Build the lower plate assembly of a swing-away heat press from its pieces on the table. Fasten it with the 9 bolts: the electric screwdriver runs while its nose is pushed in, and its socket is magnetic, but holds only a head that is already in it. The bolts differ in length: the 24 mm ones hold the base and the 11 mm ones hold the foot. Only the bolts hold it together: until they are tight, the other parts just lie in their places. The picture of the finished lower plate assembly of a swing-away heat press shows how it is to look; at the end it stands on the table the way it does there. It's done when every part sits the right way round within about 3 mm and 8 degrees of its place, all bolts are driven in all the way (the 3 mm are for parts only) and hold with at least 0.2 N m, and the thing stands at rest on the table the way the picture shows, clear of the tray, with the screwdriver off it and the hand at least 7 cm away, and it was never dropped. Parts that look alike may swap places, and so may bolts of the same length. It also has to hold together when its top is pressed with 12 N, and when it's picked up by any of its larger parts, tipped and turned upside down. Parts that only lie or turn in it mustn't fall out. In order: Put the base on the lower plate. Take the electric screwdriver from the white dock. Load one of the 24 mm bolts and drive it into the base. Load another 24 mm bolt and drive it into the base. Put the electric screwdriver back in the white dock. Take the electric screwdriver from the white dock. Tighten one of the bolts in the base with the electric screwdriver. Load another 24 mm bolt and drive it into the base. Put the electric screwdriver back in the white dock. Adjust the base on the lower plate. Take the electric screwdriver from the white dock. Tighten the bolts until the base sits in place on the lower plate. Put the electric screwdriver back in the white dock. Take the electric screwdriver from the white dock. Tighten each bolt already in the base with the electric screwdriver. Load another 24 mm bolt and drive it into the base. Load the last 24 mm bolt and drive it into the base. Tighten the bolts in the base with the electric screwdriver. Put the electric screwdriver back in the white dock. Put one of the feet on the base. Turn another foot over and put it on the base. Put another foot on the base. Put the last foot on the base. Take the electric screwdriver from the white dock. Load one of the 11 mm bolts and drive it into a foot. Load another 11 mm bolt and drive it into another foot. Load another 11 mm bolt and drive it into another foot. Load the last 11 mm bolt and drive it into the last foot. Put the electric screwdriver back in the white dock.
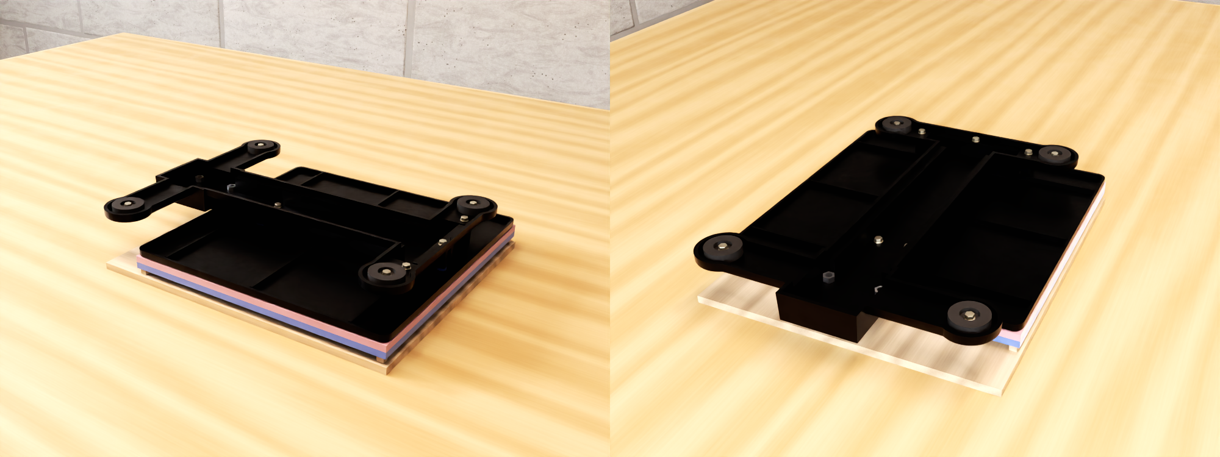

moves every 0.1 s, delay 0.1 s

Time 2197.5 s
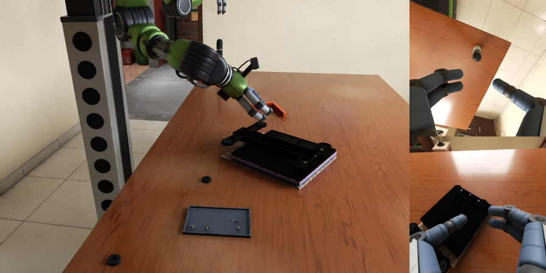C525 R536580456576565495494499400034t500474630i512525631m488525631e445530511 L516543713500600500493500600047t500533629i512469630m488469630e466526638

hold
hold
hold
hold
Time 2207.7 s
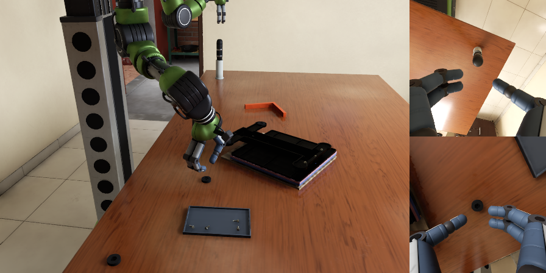C525 R497618452497600497435496425034t500474630i512525631m488525631e444541512 L516554712499600500493500600047t500533629i512469630m488469630e466537638

R499519499
R499514499
hold
hold
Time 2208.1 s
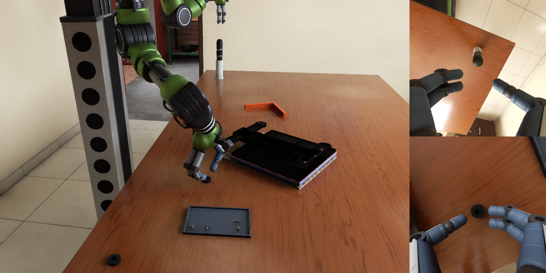C525 R497623452497600497435496424034t500474630i512525631m488525631e445541511 L516554712499600500493500600047t500533629i512469630m488469630e466537638

hold
hold
hold
R499500500
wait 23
R500501500
R500503500
R500505500
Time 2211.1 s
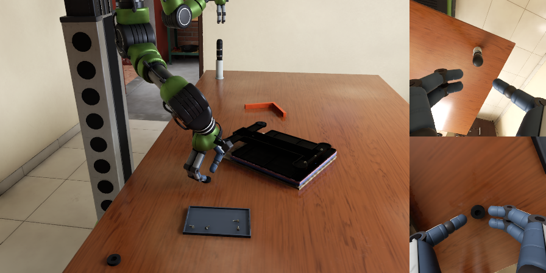C525 R497624452497600497435495425034t500474630i512525631m488525631e445541511 L516554712499600500493500600047t500533629i512469630m488469630e466537638

R499506499
R499507499
R499506500
R499505500
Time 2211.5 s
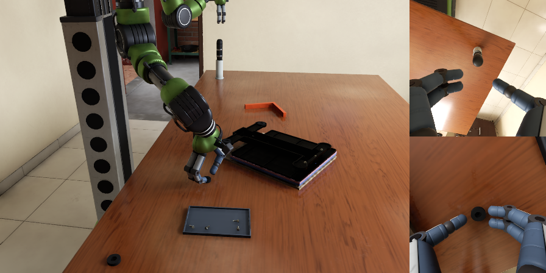C525 R497626452497600497435495424034t500474630i512525631m488525631e445541510 L516554712499600500493500600047t500533629i512469630m488469630e466537638

R499503500
R499503500
R499503500
R499503500
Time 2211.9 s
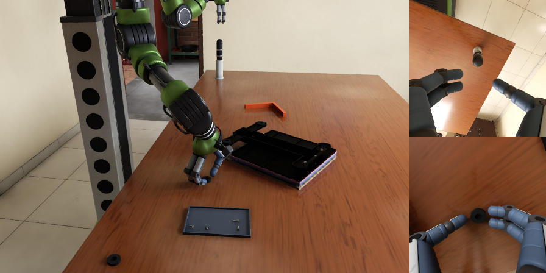C525 R497627452497600497435496424034t500474630i512525631m488525631e445541510 L516554712499600500493500600047t500533629i512469630m488469630e466537638

R499500500
hold
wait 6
Rt500499501
hold
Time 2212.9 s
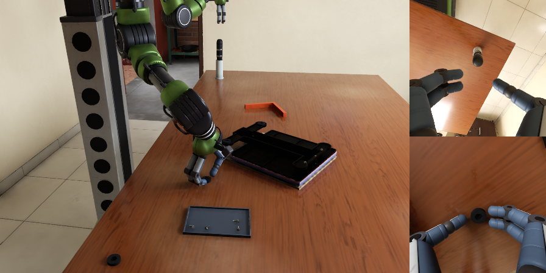C525 R497627452497600497435496424034t500474630i512525631m488525631e445541510 L516554712499600500493500600047t500533629i512469630m488469630e466537638

hold
Rt500499500
Rt500505500i500495500m500495500
hold
R499499499t500505500i500495500m500495500
Rt500505500i500495500m500495500
Rt500505500i500495500m500495500
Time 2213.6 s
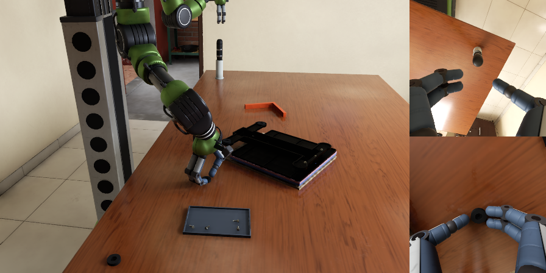C525 R497627452497600497435496424024t500479630i512520631m488520631e445541510 L516554712499600500493500600047t500533629i512469630m488469630e466537638

R500499500t500505500i500495500m500495500
R500499500t500503500i500499500m500495500
R500499500t500501499i500499499m500499499
R499499500t500503498i500497498m500497498
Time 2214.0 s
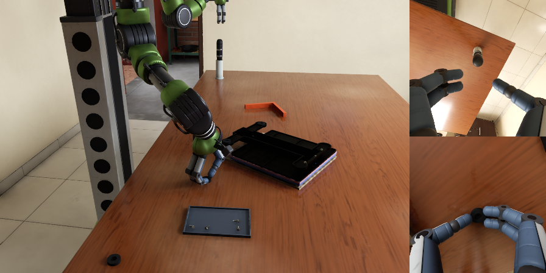C525 R497626452497600497435495424017t500483630i512517631m488517632e445541510 L516554712499600500493500600047t500533629i512469630m488469630e466537638

R499498500t500505496i500495497m500496497
Rt500505497i500496498
Rt500504498i500496498m500496498
hold
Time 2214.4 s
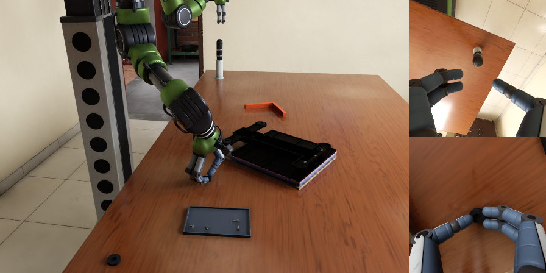C525 R497626452497600497435495424015t500484628i512516630m488516630e445541510 L516554712499600500493500600047t500533629i512469630m488469630e466537638

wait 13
Rt500505498
hold
hold
R499499500
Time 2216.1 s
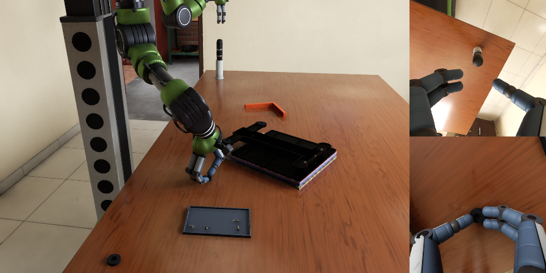C525 R497626452497600497435495424015t500484629i512516630m488516630e445541510 L516554712499600500493500600047t500533629i512469630m488469630e466537638

R499496500
R499492499
R499486499
R501481500
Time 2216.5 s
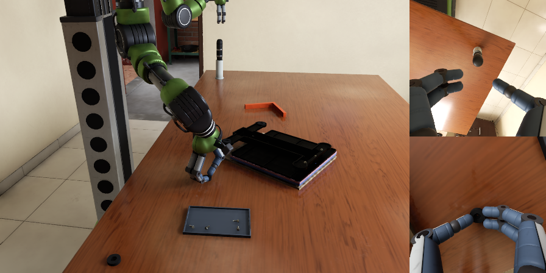C525 R497625452497600496435495424015t500484629i512516630m488516630e445541510 L516554712499600500493500600047t500533629i512469630m488469630e466537638

R505475502499500501500
R511472504498500501500
R521472507497500502500
R533475510497500502500
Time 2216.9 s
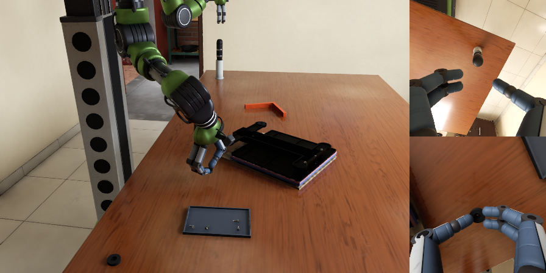C525 R498618452496600496435494425015t500484629i512516630m488516630e444541512 L516554712499600500493500600047t500533629i512469630m488469630e466537638

R546480513496501502500
R556483516495502502500i500496499
R563486519495504501500
R567487520495506500500
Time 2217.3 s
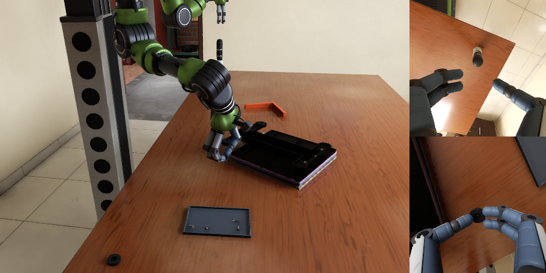C525 R513611456493599490434488426015t500484629i512516630m488516630e446541508 L516554712499600500493500600047t500533629i512469630m488469630e466537638

R569488521497508499500
R570488521498510498500i500496498
R570487520499512497500
R569487520500513496500m500497499
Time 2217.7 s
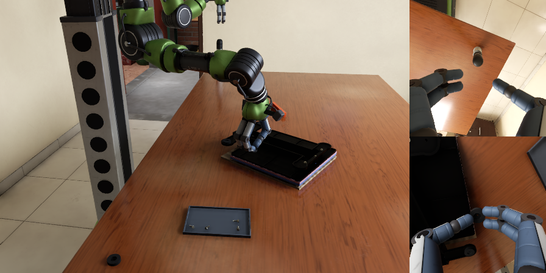C525 R534607463492599487428485432015t500484629i512516631m488516630e455541503 L516554712499600500493500600047t500533629i512469630m488469630e466537638

R569487520501514496500
R568487520502516496500
R569487521503517496500
R568488521504517496500
